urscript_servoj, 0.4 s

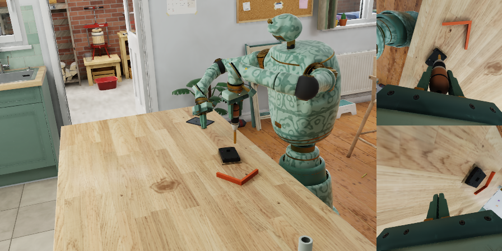R joints 82 58 -90 107 110 -54 27, 499 -177 838, 14 56 -82, -50 75 43, 2. L joints 112 47 -89 106 142 -108 20, 477 177 1018, -5 -18 -98, 96 24 -10, 35. Torso joints 259. Base. Camera 1096 1550 1566, -26 -89 -37, -95 31 -6
servoj([1.4356, 1.0147, -1.5675, 1.8688, 1.9191, -0.9511, 0.4782]) # right
rq_move(251) # right
servoj([1.9608, 0.8155, -1.5494, 1.8541, 2.4866, -1.8867, 0.3456]) # left
rq_move(174) # left
set_torso([0.259])
set_base([0.000, 0.000, 0.0000])

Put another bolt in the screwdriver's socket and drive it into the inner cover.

servoj([1.3694, 0.8898, -1.5135, 1.8753, 1.7815, -0.8120, 0.0193]) # right
rq_move(255) # right
servoj([1.8788, 0.5967, -1.4639, 1.6391, 2.4840, -1.7448, 0.2823]) # left
rq_move(254) # left
set_torso([0.257])
